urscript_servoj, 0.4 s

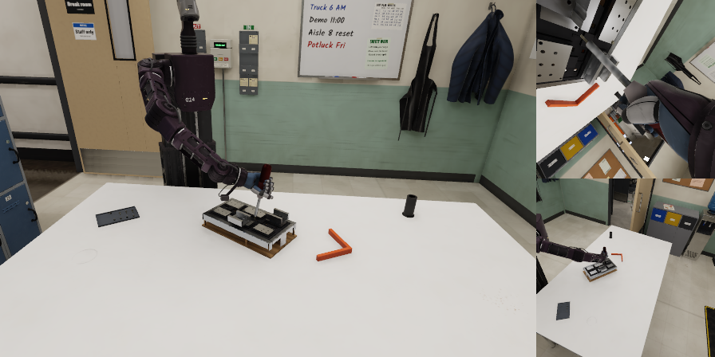R joints 73 9 -121 53 30 27 -48, 612 111 181, 79 58 -20, -61 70 -37, 0, tips 31 55 85, 16 29 61, 5 27 61, -7 23 58, -18 23 58. Torso joints 772. Base. Camera 1461 -366 671, -81 43 -41, 46 89 2
servoj([1.2741, 0.1561, -2.1058, 0.9187, 0.5178, 0.4731, -0.8395])
rq_move(255)
set_thumb([0.031, 0.055, 0.085])
set_index([0.016, 0.029, 0.061])
set_middle([0.005, 0.027, 0.061])
set_ring([-0.007, 0.023, 0.058])
set_little([-0.018, 0.023, 0.058])
set_torso([0.772])
set_base([0.000, 0.000, 0.0000])

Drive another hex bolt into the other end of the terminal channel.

servoj([1.2703, 0.1621, -2.1135, 0.9238, 0.5089, 0.4754, -0.8424])
set_thumb([0.028, 0.057, 0.084])
set_index([0.018, 0.038, 0.044])
set_middle([0.004, 0.036, 0.046])
set_ring([-0.009, 0.036, 0.046])
set_little([-0.019, 0.034, 0.037])
set_base([0.000, 0.000, 0.0002])
